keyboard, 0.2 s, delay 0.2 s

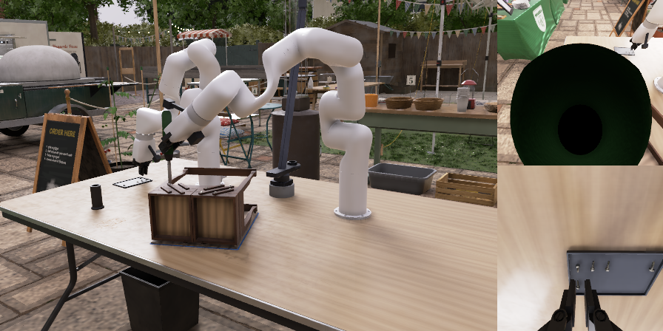R -491 490 2011, -14 98 13, -66 0 -75, 12. L -245 255 1355, -65 63 44, 56 0 83, 29. Camera 544, -1 23 97, 100 3 0

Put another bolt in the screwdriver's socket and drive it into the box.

R> f10 w1 L> f1 x29
